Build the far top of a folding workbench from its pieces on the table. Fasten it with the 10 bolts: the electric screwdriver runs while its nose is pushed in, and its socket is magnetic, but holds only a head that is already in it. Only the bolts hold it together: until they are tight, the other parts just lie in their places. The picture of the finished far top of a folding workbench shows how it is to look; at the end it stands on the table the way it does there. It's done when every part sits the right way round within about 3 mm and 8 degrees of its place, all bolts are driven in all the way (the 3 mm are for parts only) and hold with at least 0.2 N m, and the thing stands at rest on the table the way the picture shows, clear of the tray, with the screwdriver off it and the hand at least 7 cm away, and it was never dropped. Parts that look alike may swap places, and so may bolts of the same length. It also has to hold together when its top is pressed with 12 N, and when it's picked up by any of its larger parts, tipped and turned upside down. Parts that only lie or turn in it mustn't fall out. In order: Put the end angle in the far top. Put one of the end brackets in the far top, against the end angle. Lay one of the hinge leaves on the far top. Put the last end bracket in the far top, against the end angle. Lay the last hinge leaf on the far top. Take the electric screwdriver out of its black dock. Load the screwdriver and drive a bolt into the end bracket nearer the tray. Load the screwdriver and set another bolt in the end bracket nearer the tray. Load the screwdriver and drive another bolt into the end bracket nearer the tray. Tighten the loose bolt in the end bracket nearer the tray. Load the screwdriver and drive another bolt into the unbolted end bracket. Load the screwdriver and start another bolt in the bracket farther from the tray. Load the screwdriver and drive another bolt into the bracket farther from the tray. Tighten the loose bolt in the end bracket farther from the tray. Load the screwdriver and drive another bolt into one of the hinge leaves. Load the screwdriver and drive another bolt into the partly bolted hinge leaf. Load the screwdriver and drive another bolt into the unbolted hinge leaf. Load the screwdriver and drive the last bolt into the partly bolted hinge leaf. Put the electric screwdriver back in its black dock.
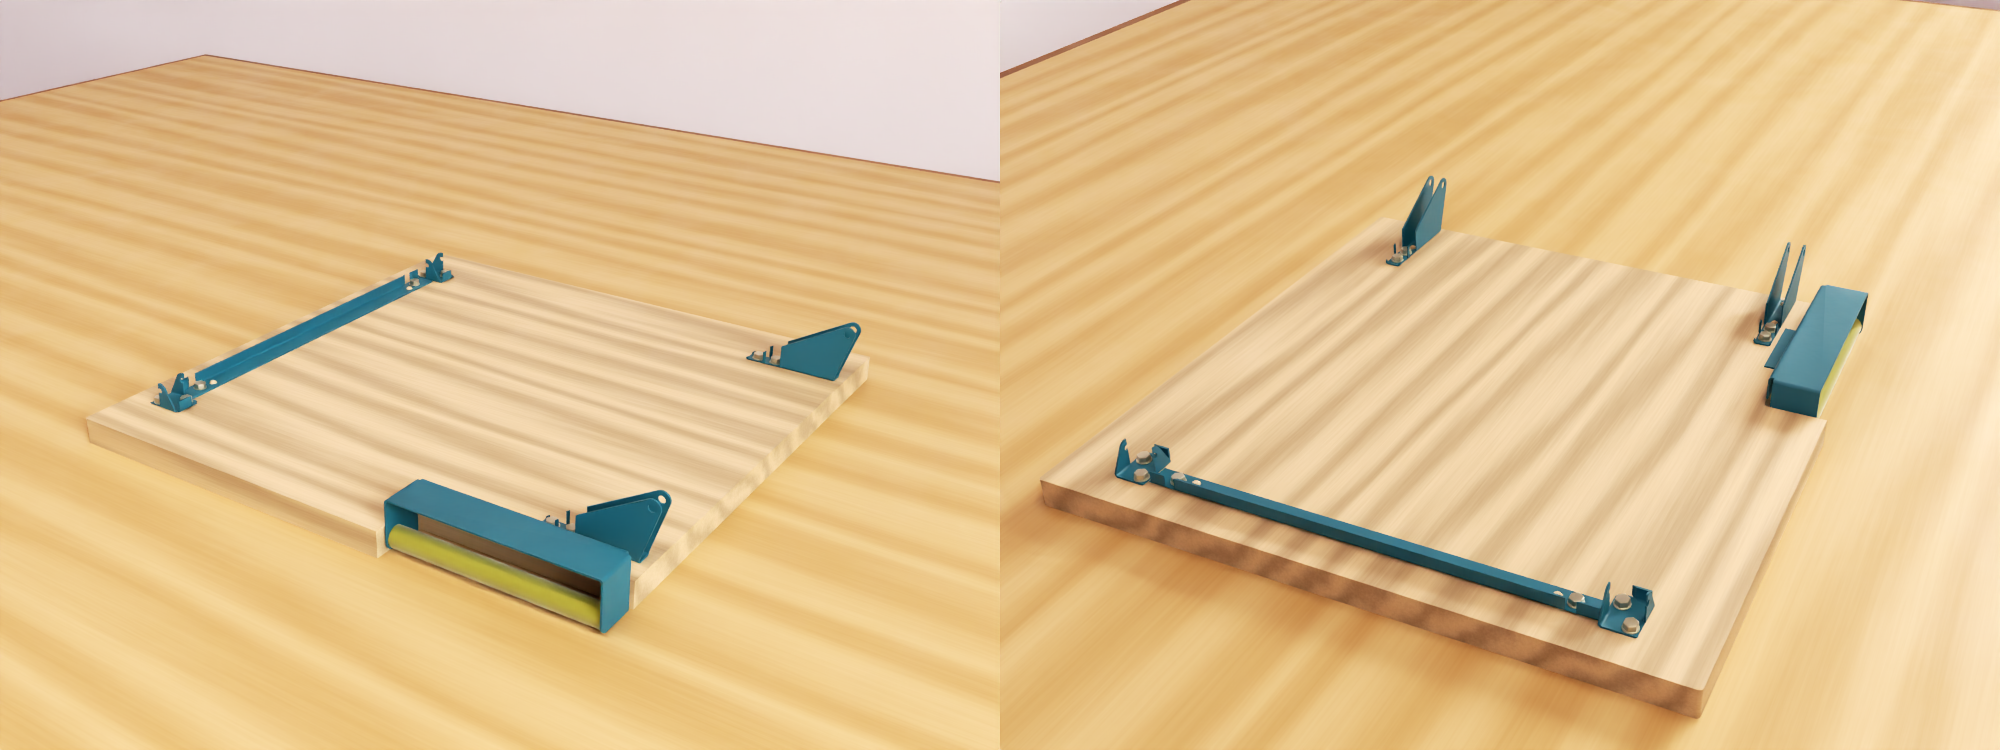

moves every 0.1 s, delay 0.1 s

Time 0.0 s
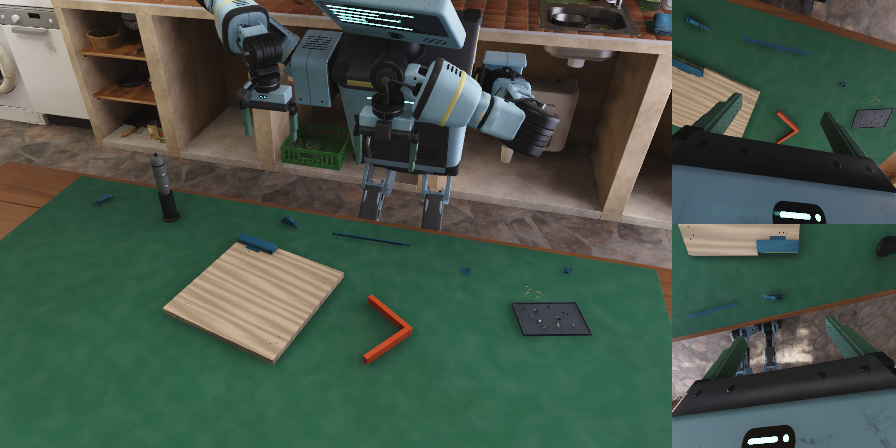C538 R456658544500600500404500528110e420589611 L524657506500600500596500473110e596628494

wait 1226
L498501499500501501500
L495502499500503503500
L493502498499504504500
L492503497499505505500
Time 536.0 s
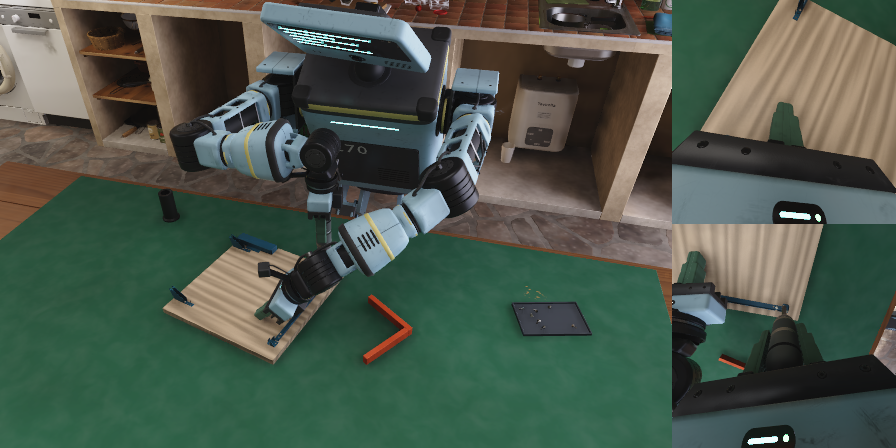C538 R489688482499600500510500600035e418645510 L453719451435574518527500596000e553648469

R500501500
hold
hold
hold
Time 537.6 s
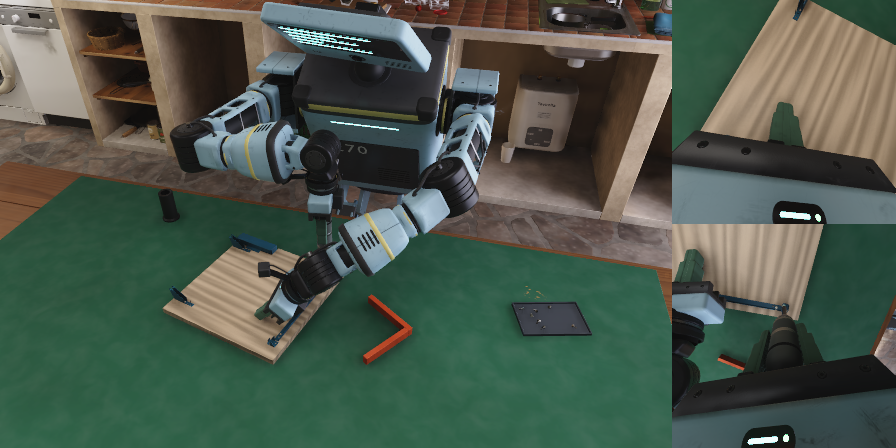C538 R489689482500600500510500600035e418645510 L453719451435574518527501596000e553648469

R499504500
hold
hold
R498503500
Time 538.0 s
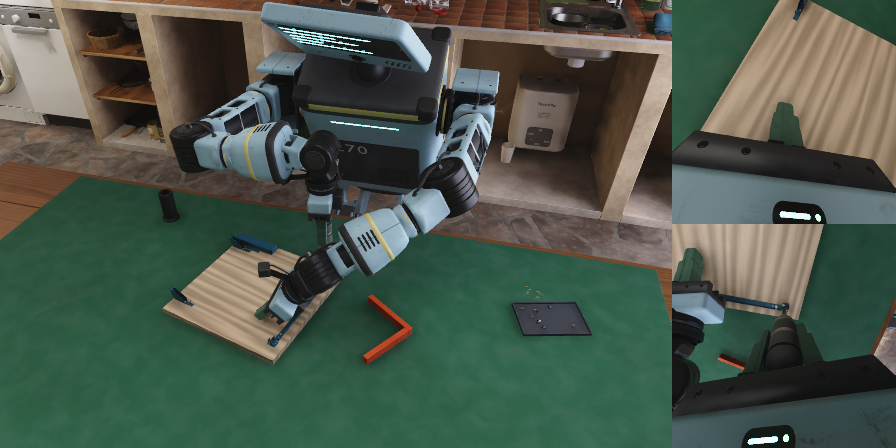C538 R489689482501600500510500600035e418646510 L453719451435574518527500596000e553648469

hold
hold
hold
hold
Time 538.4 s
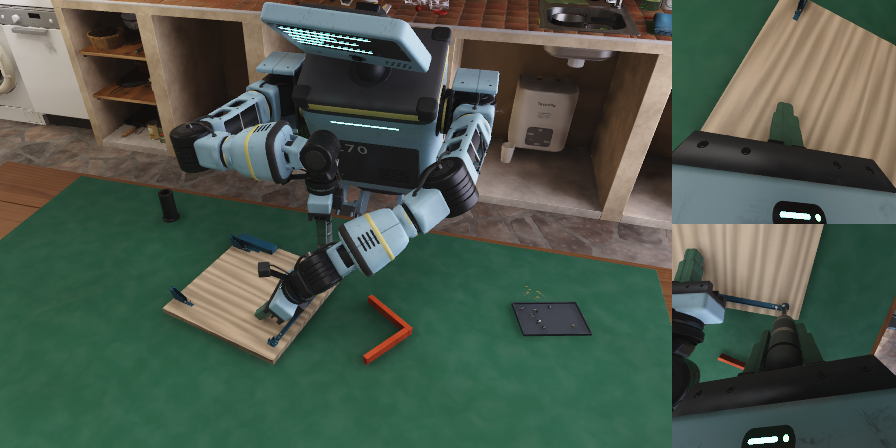C538 R489689482501600500510500600035e418646510 L453719451435574518527501596000e553648469

R498504500
hold
hold
hold
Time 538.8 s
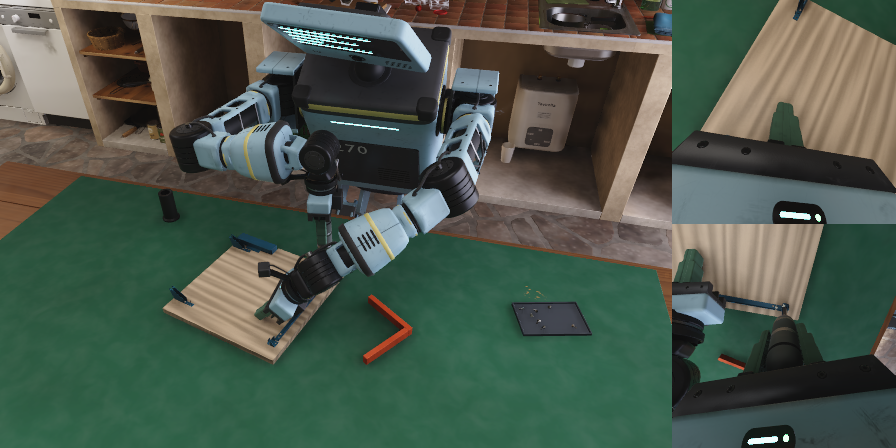C538 R489689482501600500510500600035e418646510 L453719451435574518527501596000e553648469

hold
hold
hold
hold
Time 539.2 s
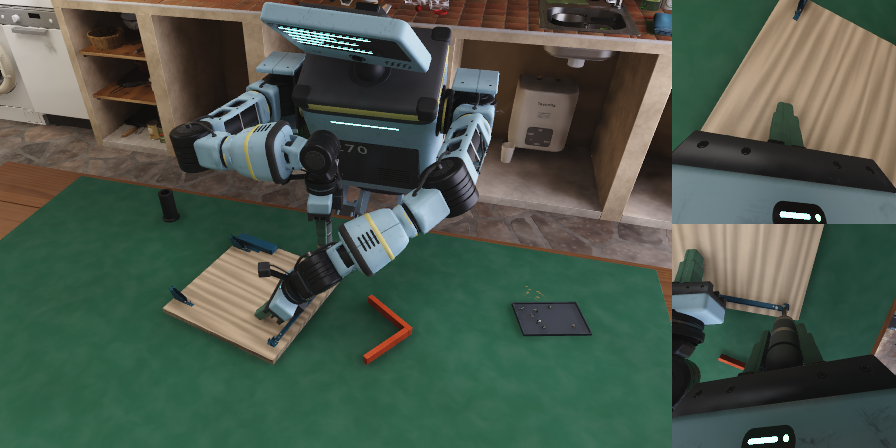C538 R489689482500600500510500600034e418646510 L453719451435574518527500596000e553648469

hold
R498503500
hold
R499504500
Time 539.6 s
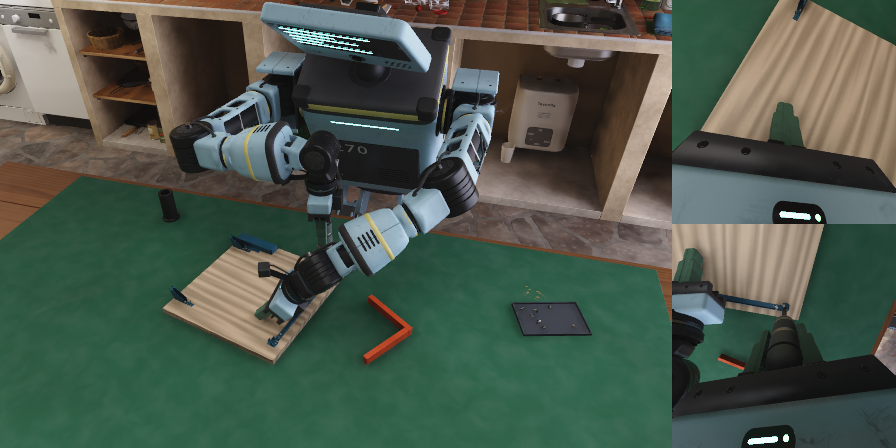C538 R489689482501600500510500600035e418646510 L453719451435574518527500596000e553648469

hold
hold
R498504500
R498503500
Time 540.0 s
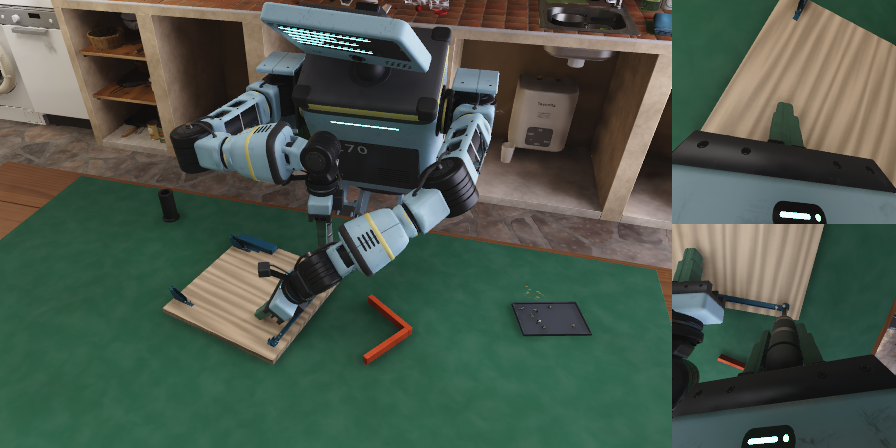C538 R489690482500600500510500600035e418646510 L453719451435574518527500596000e553648469

hold
hold
R499504500
hold
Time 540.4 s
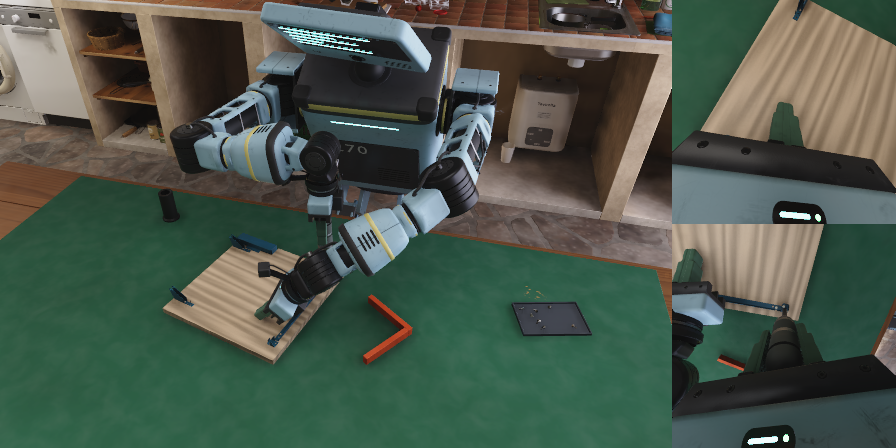C538 R489690482500600500510500600034e418646510 L453719451435574518527500596000e553648469

hold
R499504498
Re505532499
R498503499
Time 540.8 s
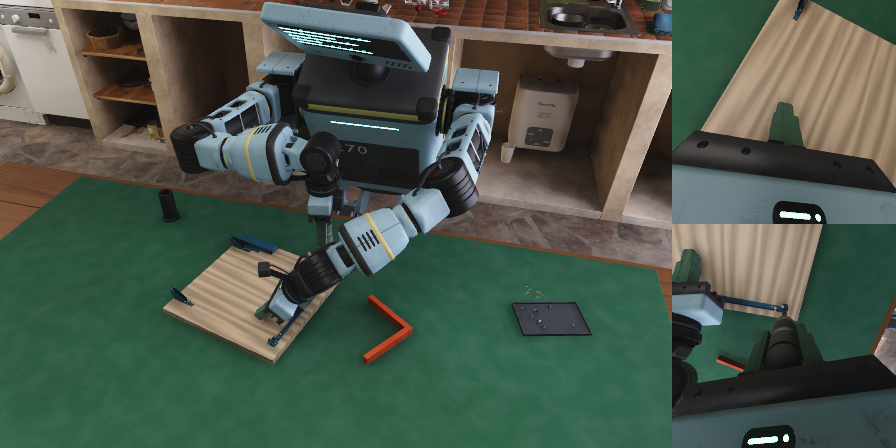C538 R489690482500600500510500600035e419651510 L453719451435574518527501596000e553648469

hold
hold
hold
R499504498
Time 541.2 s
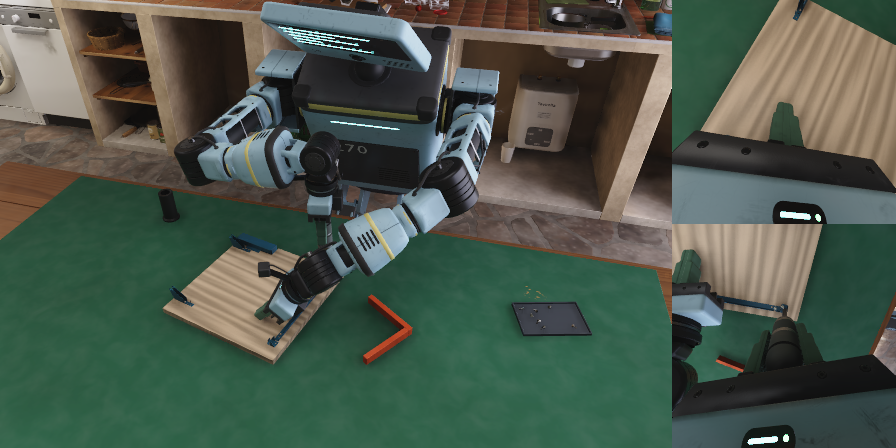C538 R489690482500600501510499600035e420654509 L453719451435574518527501596000e553648469

hold
hold
R499503498
hold
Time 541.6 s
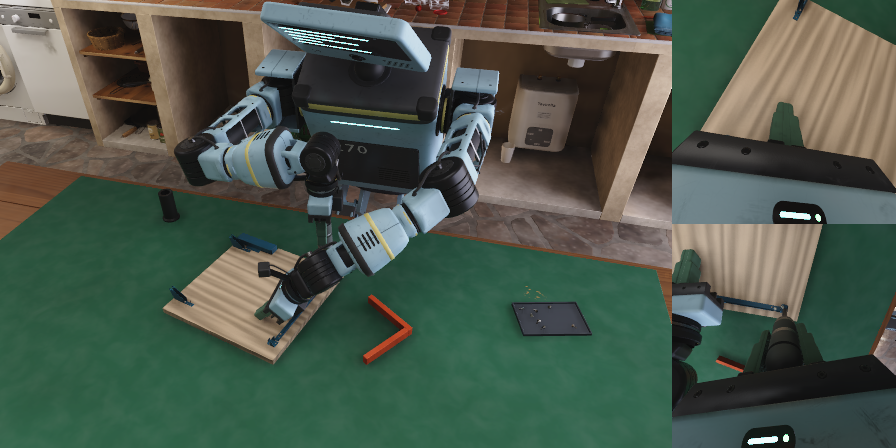C538 R489690482500600501510499600035e420654509 L453719451435574518527501596000e553648469

hold
hold
hold
hold
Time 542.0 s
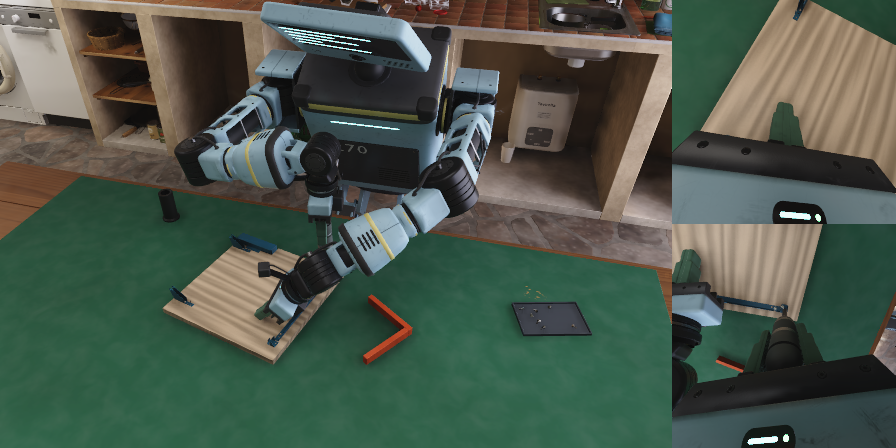C538 R489690482500600502510498600034e420654509 L453719451435574518527501596000e553648469

hold
hold
hold
hold
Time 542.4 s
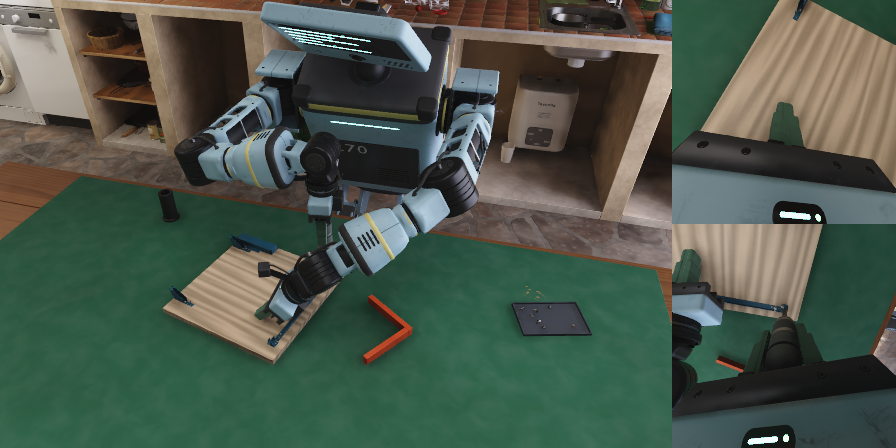C538 R489690482500600502510498600035e420654509 L453719451435574518527501596000e553648469

hold
hold
hold
hold
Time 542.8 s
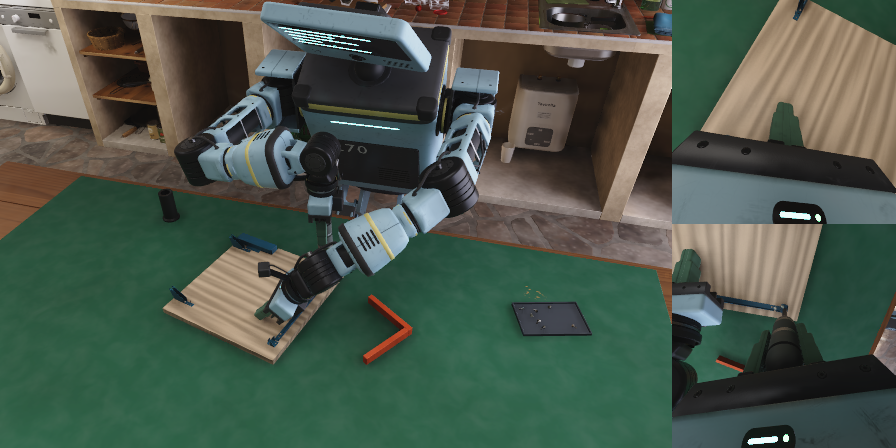C538 R489690482500600502510498600035e420654509 L453719451435574518527501596000e553648469

hold
hold
hold
R499504498
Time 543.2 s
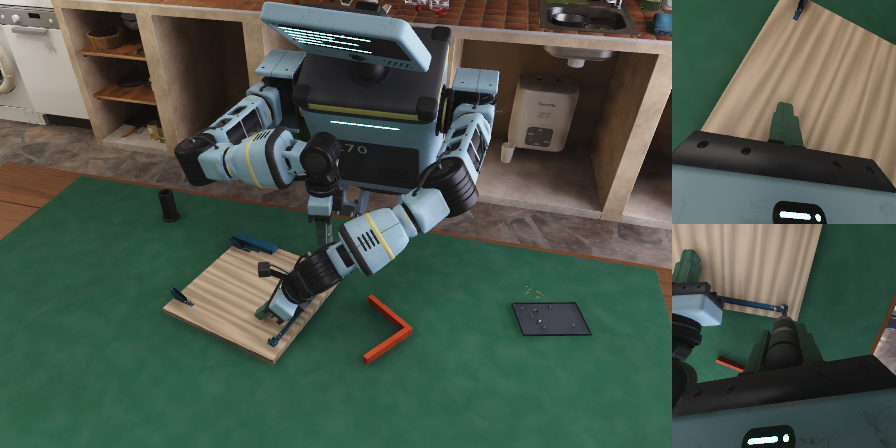C538 R489690482500600502510498600034e420654509 L453719451435574518527501596000e553648469

R499503499
hold
Re501508500
hold
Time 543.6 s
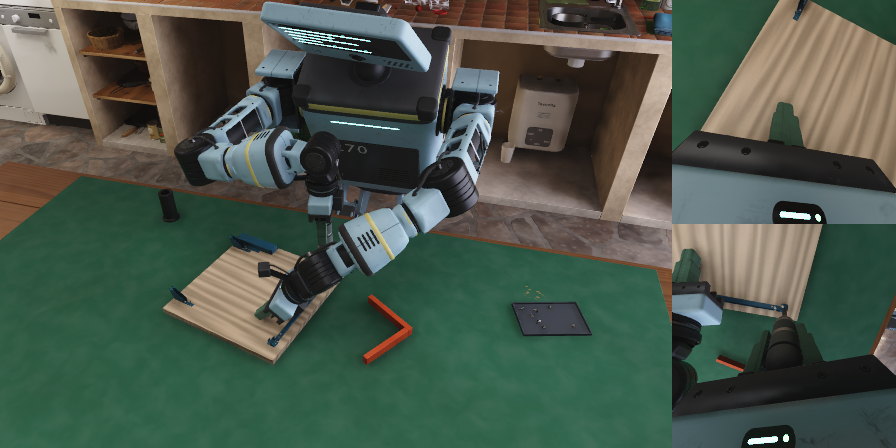C538 R489690482500600501510499600035e420655509 L453719451435574518527501596000e553648469

hold
hold
hold
hold
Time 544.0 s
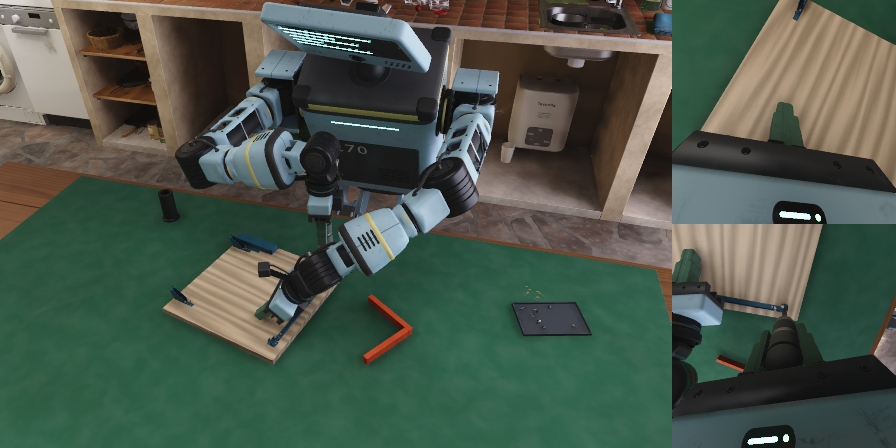C538 R489690482500600501510499600035e420656509 L453719451435574518527501596000e553648469

hold
hold
hold
hold
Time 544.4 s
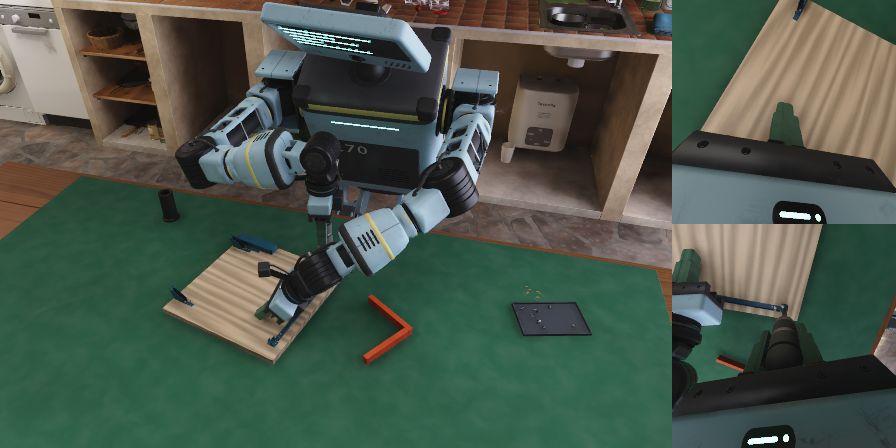C538 R489690482500600501510499600035e420656509 L453719451435574518527501596000e553648469

hold
hold
R498504498
hold
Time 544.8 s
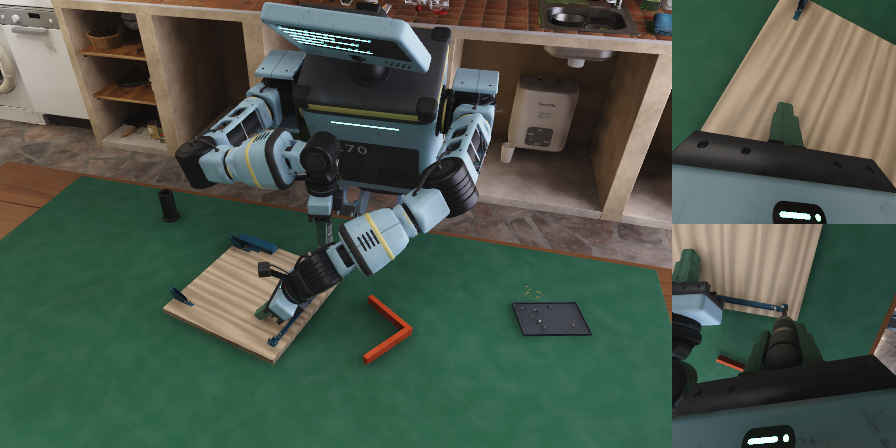C538 R489690482500600501510499600035e420656509 L453719451435574518527501596000e553648469

R499503498
hold
hold
hold
